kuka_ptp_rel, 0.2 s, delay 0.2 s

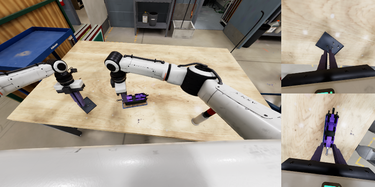R joints 71 -5 -83 69 69 -92 -25, 448 83 91, 0 -1 -100, -99 -14 0, 39. L joints 70 53 -88 78 90 -87 -151, 435 366 43, -27 -3 -96, 10 -100 0, 8. Torso joints 385. Base. Head -2 56. Camera 141 -3 582, 56 -2 -83, -4 -100 0

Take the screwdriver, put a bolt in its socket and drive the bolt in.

R: PTP_REL {A1 1.61, A2 0.85, A3 0.86, A4 1.87, A5 1.41, A6 -1.61, A7 0.25}
L: PTP_REL {A1 -0.09, A2 -0.08, A3 -0.03, A4 -0.09, A5 -0.04, A6 0.11, A7 -0.01}
L: GRIP(9.0)
SET_torso({t1 1.1})
